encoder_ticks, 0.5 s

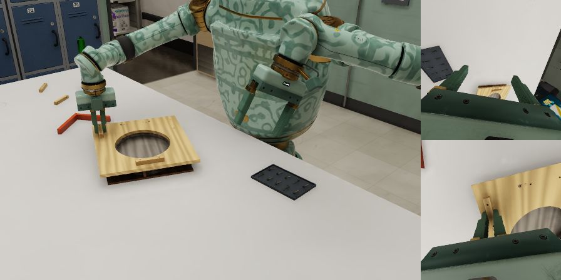R joints 73 37 -60 92 111 -125 24, 550 -219 822, -1 1 -100, -92 40 1, 12. L joints 86 86 -55 134 119 -97 -32, 436 327 994, 40 -15 -90, 85 -31 43, 96. Torso joints 231. Base. Camera 1081 906 1402, -58 -67 -46, -75 66 0
2876,2470,1363,3098,3308,626,2323,12,3023,3026,1417,3578,3398,943,1683,96,231,0,0,2048

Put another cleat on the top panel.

2870,2470,1364,3098,3299,632,2319,0,3023,3025,1417,3578,3398,943,1684,96,231,0,0,2048
